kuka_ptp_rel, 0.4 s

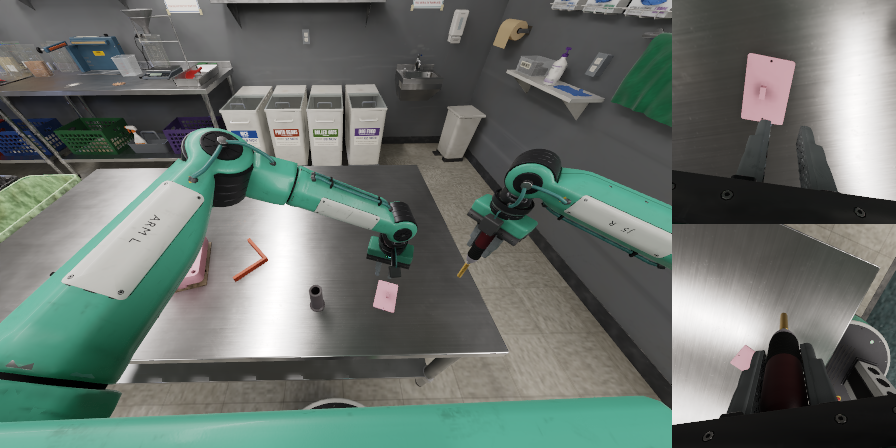R joints 67 71 -63 120 -94 98 107, 477 -370 267, -1 1 -100, -87 -50 0, 30. L joints 96 -8 -117 84 99 -63 69, 497 -158 133, 0 1 -100, 34 94 1, 24. Torso joints 676. Base. Camera 137 -9 709, 70 -2 -72, -3 -100 0

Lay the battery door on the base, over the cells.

R: PTP_REL {A1 0.02, A2 -0.05, A3 0.00, A4 0.01, A5 -0.01, A6 0.04, A7 0.05}
R: GRIP(9.6)
SET_base({forward 0.1, left -26.6, turn_left 0.01})
